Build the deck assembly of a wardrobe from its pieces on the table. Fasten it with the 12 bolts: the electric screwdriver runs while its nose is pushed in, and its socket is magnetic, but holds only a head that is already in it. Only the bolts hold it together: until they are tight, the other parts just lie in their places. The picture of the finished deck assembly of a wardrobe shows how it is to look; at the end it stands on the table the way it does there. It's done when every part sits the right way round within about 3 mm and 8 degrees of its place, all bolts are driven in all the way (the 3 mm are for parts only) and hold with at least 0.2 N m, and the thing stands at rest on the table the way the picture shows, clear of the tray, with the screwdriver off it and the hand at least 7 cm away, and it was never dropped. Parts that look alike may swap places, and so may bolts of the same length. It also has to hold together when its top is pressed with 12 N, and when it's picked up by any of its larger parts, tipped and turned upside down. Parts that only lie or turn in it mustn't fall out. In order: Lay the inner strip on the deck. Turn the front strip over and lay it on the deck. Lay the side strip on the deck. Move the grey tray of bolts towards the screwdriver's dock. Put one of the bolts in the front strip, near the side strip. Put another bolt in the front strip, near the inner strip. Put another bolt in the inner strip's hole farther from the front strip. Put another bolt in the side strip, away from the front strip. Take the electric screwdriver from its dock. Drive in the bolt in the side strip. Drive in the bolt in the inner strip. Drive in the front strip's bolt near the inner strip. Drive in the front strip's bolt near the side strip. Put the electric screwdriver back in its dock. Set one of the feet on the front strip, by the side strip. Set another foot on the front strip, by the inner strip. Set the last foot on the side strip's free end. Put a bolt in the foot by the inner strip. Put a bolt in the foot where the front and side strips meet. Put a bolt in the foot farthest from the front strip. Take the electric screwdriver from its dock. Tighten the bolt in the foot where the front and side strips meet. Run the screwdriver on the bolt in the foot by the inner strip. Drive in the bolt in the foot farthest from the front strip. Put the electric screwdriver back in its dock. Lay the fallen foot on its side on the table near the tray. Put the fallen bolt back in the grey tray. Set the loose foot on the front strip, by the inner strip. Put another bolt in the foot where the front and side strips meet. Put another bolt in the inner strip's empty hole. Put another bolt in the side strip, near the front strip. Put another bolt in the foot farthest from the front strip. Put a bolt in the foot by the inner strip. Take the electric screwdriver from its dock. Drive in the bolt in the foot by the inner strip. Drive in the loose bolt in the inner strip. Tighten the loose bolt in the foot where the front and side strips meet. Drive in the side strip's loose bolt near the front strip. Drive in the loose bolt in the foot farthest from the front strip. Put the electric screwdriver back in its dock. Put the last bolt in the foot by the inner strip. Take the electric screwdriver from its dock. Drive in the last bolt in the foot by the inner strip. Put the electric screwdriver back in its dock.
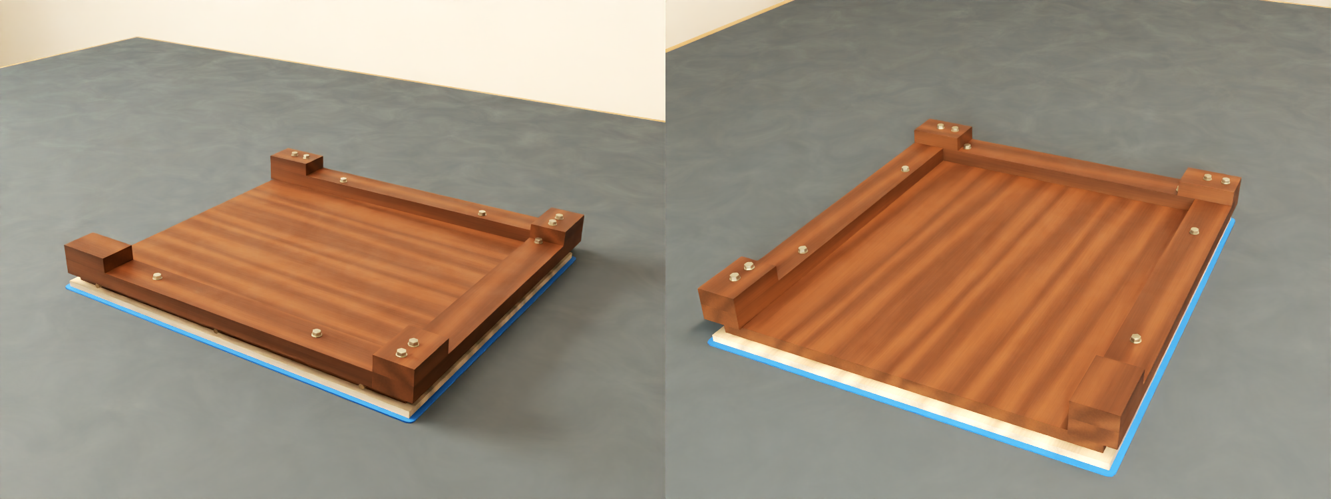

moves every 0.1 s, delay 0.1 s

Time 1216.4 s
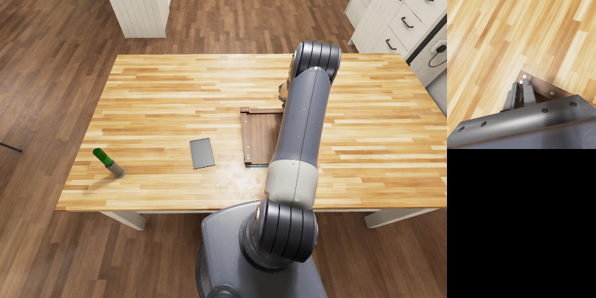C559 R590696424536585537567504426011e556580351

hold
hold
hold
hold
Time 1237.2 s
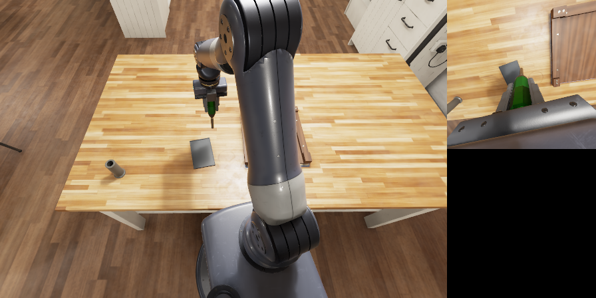C559 R496653385499600499599501515029e517543321

R551500521
R550500518
R550500518
R548502518
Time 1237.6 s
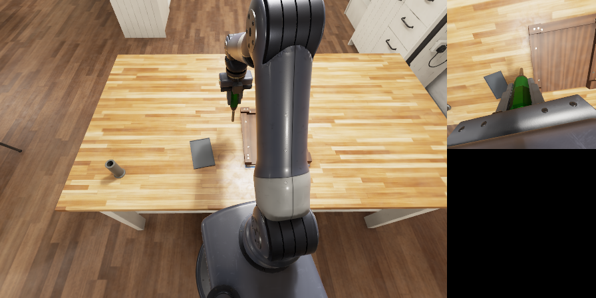C559 R518654394499600499599501515029e526545327

R549502520
R550501521
R550500520
R550500520
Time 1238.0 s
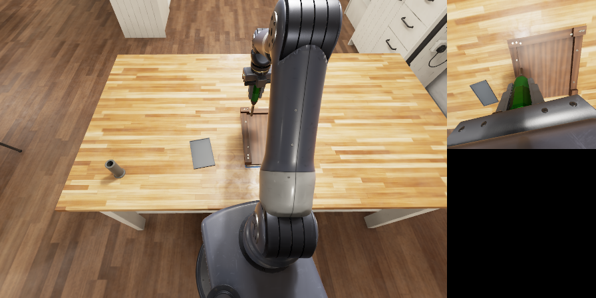C559 R539655403499600499599501515029e536549332

R549501520
R550502521
R551502521
R551501520
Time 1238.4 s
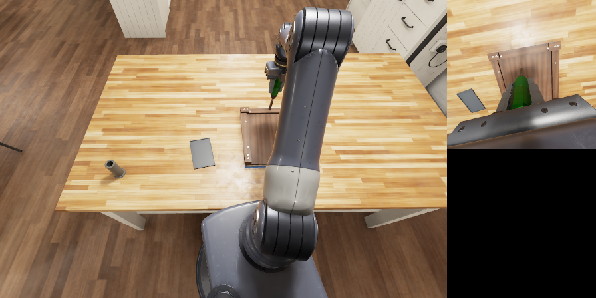C559 R561656413499600499599501515029e547557339

R548500518500500499500
R546500517
R542501516
R535501513
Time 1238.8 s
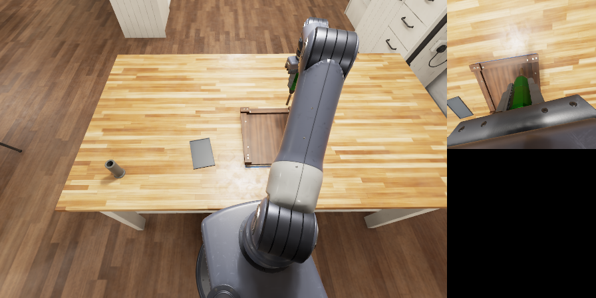C559 R582657421500600498599501516029e557569345

R523499509
R512498505
R505499501
hold
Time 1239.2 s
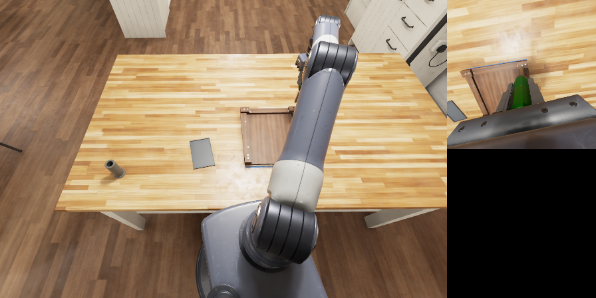C559 R591658425500600499599500516029e563578348

hold
hold
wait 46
R500500499
R499503500
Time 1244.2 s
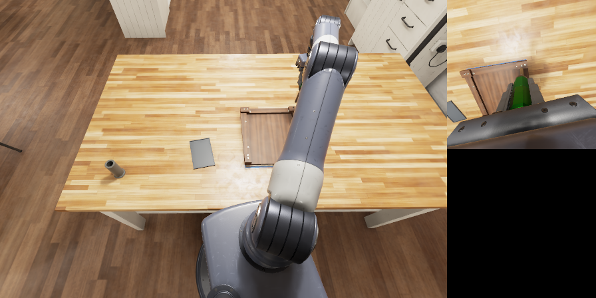C559 R591658425500600499599500516029e563579348

R499507500
R500510499
R500511498
R500509499
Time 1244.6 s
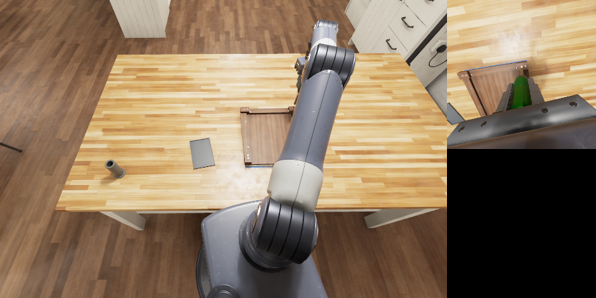C559 R591663425500600499599500516029e564581349

R500506499
R500503499
R500501499
hold
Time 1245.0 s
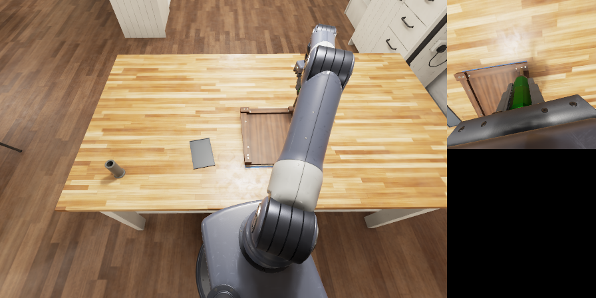C559 R591665425500600499599500516029e564582349

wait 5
R500499499
R499503499
R499506499
R500507499
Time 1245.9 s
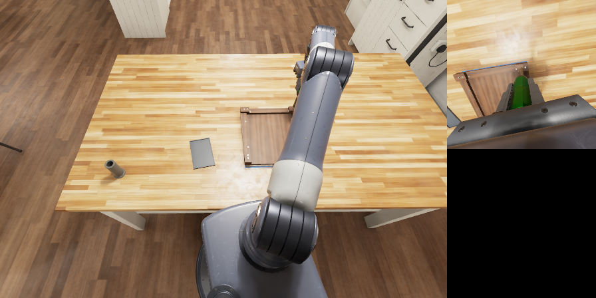C559 R591666425500600499599500515029e564583350

R500507499
R500508499
hold
hold
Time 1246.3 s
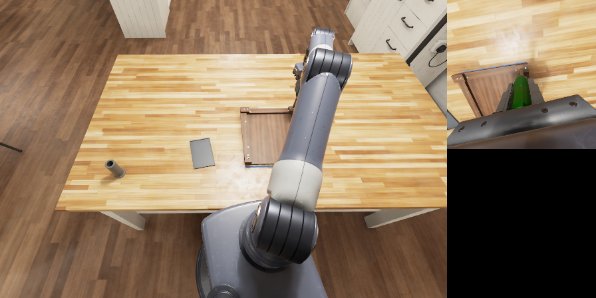C559 R591668426500600499599500515029e564584350

R500505499
hold
R500505498
R500506498
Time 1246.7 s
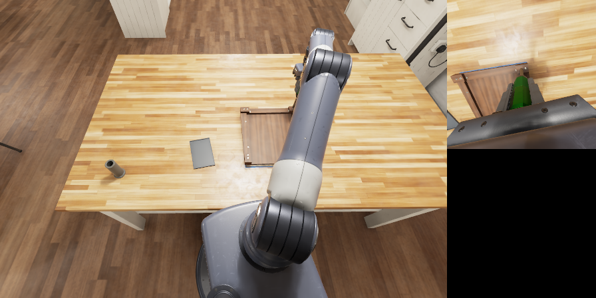C559 R591669426500600499599500516029e564584350

hold
hold
R499506499
hold
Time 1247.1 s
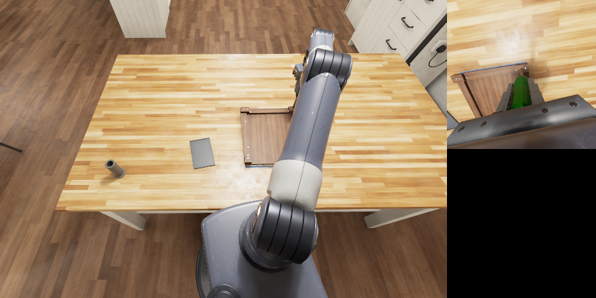C559 R591669426500600499599500516029e564584350

hold
R500506498
hold
R500507499
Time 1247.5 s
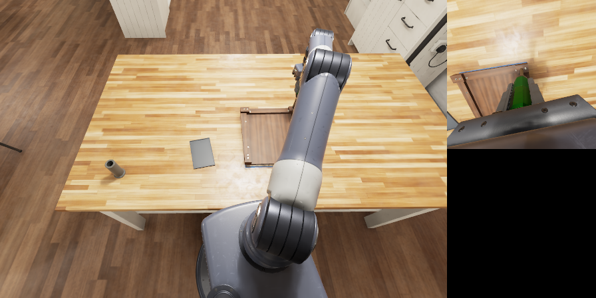C559 R591669426500600499599500516029e564584350

hold
hold
hold
hold
